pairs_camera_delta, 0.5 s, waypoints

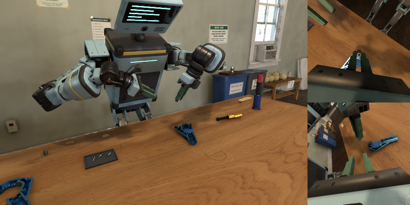R -7 -38 771, 77 36 52, 22 62 -75, 26. L 118 -23 804, -39 78 48, 61 -17 77, 13. Base. Camera 1143, -5 -95 -29

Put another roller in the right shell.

R: position x=-123 y=+42 z=-30 rotation rx=-12.9 ry=-7.8 rz=+9.8 | L: position x=+55 y=+73 z=+21 rotation rx=-10.9 ry=+5.6 rz=-20.7 grip=-13
